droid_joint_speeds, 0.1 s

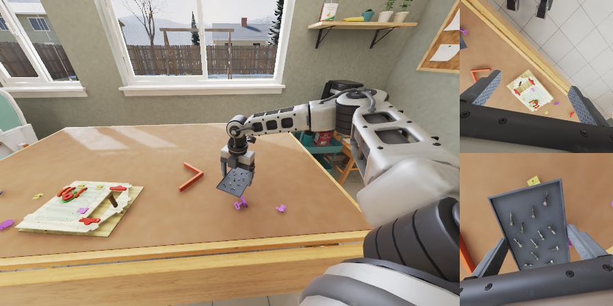R joints 104 58 -119 95 -84 73 97, 460 -325 84, 0 0 -100, -89 -46 0, 96. L joints 142 25 -99 73 -47 116 -126, 382 131 490, 0 0 -100, 0 100 0, 110. Torso joints 349. Base. Head -35 33. Camera 114 -52 483, 69 -48 -55, -57 -82 0

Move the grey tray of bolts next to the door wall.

[0.03, -0.21, -0.05, 0.03, 0.07, -0.08, -0.30, 0.22, 0.00, -0.01, 0.00, -0.02, 0.00, 0.01, -0.01, 0.00, -0.005, 0.000, 0.000, 0.00, 0.00, 0.00]
